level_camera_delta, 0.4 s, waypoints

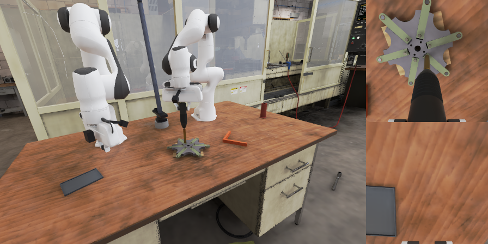R -315 302 581, 1 100 0, 74 0 -67, 13. L -16 243 851, 0 100 0, -95 0 31, 35. Camera 473, -2 35 94, 100 6 0

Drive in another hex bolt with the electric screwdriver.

L500505500500500500491
